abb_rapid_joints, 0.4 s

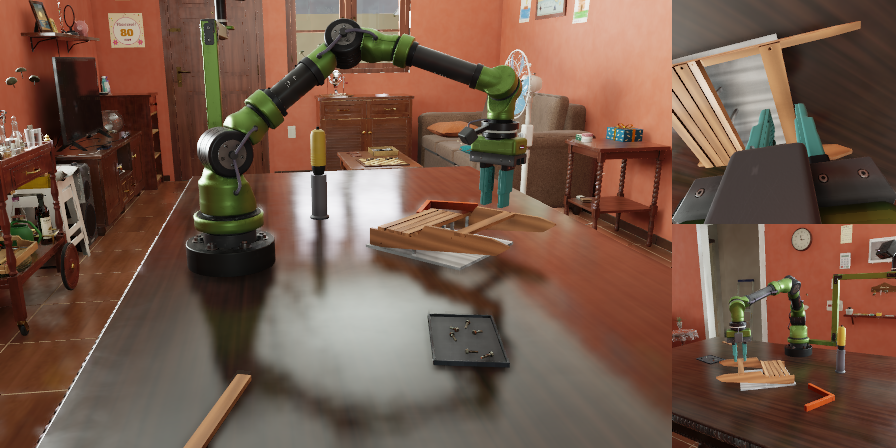R joints -21 48 -42 73 8 85 -85, 517 -28 111, -1 0 -100, 63 -78 -1, 27. Camera 73 -1130 382, 11 96 -27, 99 -12 -2
MoveAbsJ [-20.9,48.2,-42.4,72.6,7.7,85.0,-85.2], vmax, fine, tool0;
g_MoveTo 26.7;

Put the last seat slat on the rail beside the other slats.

MoveAbsJ [-22.1,42.1,-46.8,84.6,9.1,80.5,-78.7], vmax, fine, tool0;
g_MoveTo 35.7;
